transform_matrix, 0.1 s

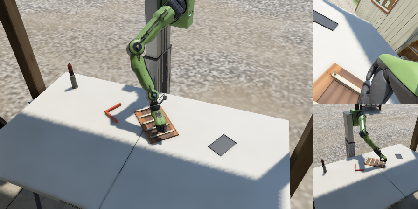R 222 -624 50, 2 -4 -100, 75 -66 4, 8, tips 18 31 107, 18 63 107, 6 44 74, -10 40 66. Base. Camera 708 -1614 1197, -35 67 -65, 89 46 -1
matrix: 0.664 0.748 0.019 0.222 0.748 -0.663 -0.036 -0.624 -0.015 0.038 -0.999 0.050; gripper: 0.008; thumb: 0.018 0.031 0.107; index: 0.018 0.063 0.107; middle: 0.006 0.044 0.074; ring: -0.010 0.040 0.066
base: 0.000 0.000 0.000

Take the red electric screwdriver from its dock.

matrix: 0.663 0.748 0.013 0.222 0.748 -0.663 -0.024 -0.624 -0.009 0.025 -1.000 0.057; index: 0.018 0.064 0.107
